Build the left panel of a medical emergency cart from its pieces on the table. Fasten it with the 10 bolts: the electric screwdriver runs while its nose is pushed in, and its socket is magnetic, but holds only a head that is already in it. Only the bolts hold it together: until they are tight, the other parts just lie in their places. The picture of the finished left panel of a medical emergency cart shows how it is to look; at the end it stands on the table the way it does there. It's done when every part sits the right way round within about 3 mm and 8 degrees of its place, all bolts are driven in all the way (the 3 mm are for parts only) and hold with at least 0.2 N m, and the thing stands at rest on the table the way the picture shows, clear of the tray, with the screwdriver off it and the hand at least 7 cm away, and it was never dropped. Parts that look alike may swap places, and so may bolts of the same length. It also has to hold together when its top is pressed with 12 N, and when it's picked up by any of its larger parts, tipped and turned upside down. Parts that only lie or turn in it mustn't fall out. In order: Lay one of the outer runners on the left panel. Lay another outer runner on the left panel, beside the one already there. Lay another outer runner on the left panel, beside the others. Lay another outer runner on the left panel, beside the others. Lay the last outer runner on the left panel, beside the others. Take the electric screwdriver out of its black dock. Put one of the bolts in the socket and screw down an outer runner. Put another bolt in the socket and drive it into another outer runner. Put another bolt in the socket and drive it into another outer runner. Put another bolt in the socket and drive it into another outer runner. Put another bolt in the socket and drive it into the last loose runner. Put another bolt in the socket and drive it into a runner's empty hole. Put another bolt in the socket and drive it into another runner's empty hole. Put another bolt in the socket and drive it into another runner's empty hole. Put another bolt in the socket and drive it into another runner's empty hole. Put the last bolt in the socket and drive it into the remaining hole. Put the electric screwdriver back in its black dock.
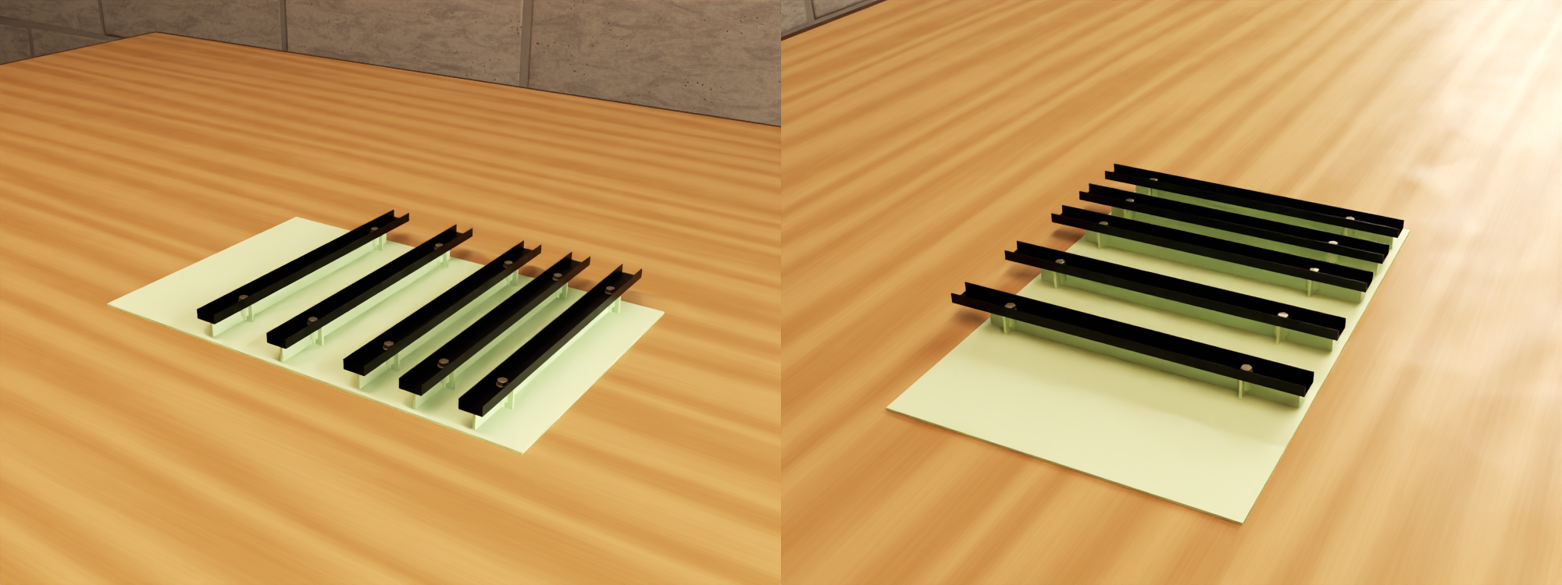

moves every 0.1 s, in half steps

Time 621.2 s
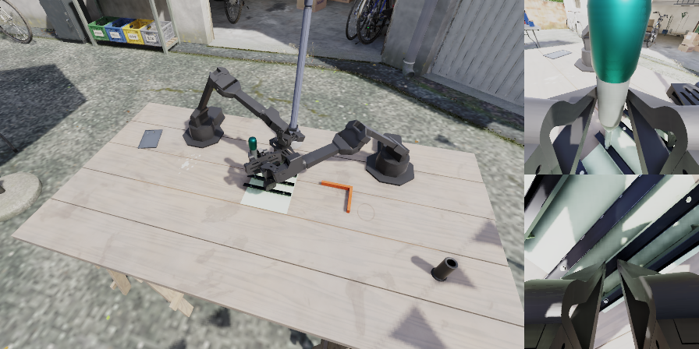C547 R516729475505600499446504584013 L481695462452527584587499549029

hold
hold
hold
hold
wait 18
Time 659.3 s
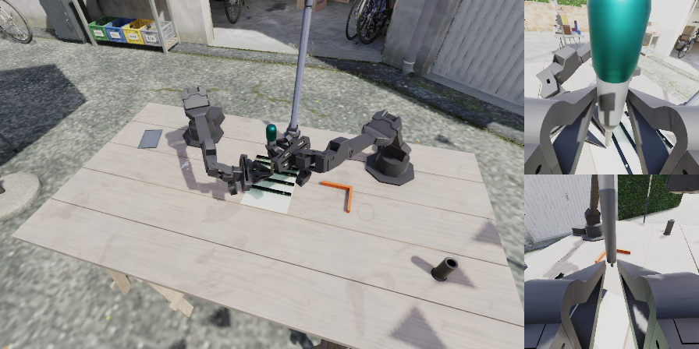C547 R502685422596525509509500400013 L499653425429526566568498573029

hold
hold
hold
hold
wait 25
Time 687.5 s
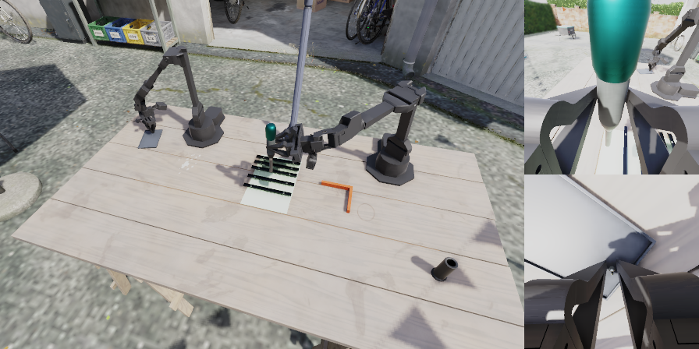C547 R340733548495600499442498581009 L498653423404526514514500599029

hold
R497498499501500502497
hold
hold
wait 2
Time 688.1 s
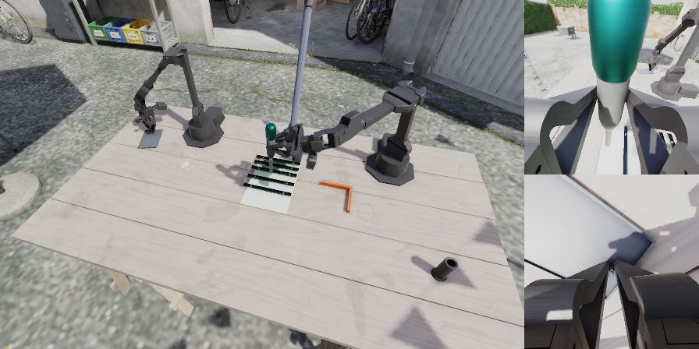C547 R340733548495600499442498581006 L498652423404526514514500599029

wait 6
R493492498501500504500
R485482501500500506500
R484478501501500508500
R483474500
R488474496500500506500
R495478491499500504500
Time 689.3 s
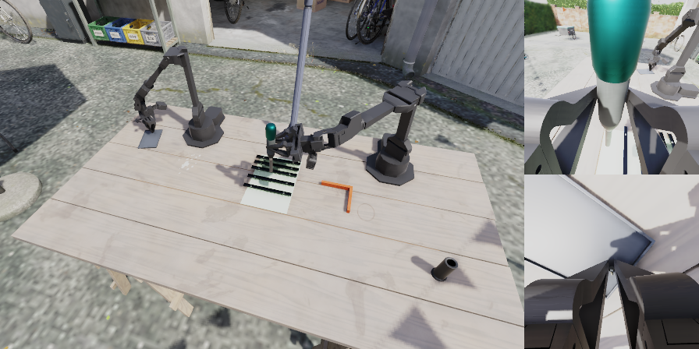C547 R340732548495600499442498581006 L498652423404526514514500599029

R495488487501500502500
R495498487501500502500
R496502489
R495504493
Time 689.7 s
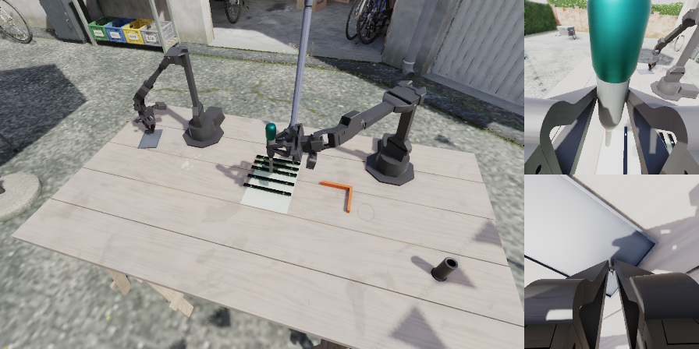C547 R340732546495600499442498581006 L498652423404526514514500599029

hold
R499502496500500500500
hold
hold
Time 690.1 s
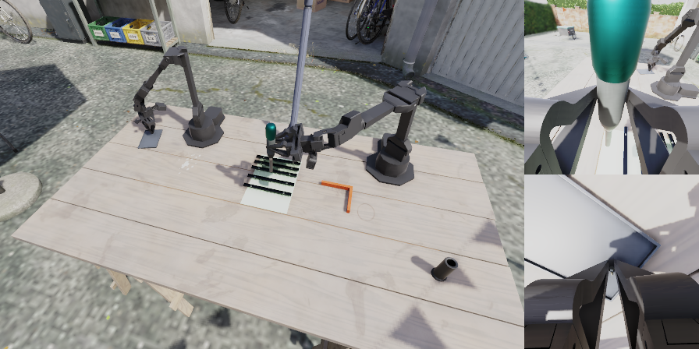C547 R340733546495600499442498581006 L498652423404526514514500599029

hold
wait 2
R499498498500500500504
hold
hold
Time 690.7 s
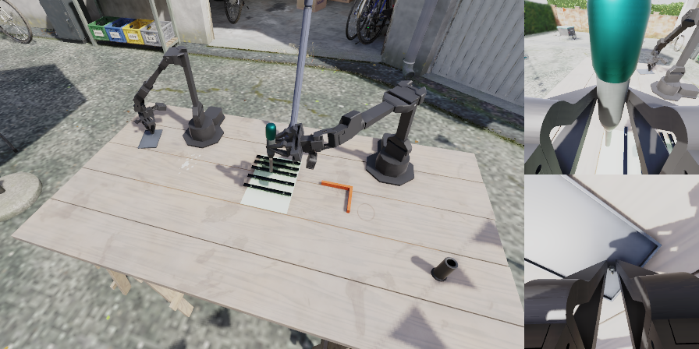C547 R340733546496600499442498581010 L498652423404526514514500599029

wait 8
R497496499
R492490501499500504500
R484482503500500506500
R482476504501500508500
R483472506
R490466508
R501462510499500504500
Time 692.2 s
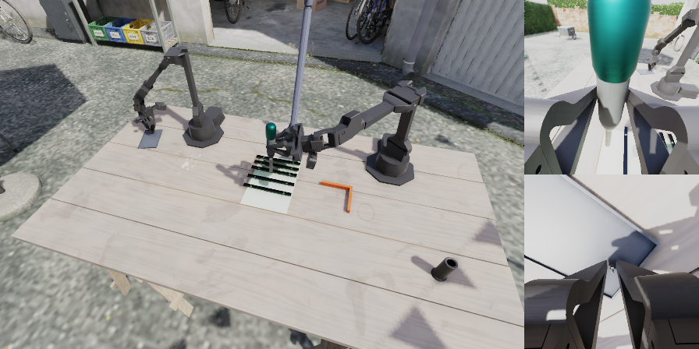C547 R340731546495600499442498581010 L498652423404526514514500599029

R508460512
R511464513
R508470510
hold
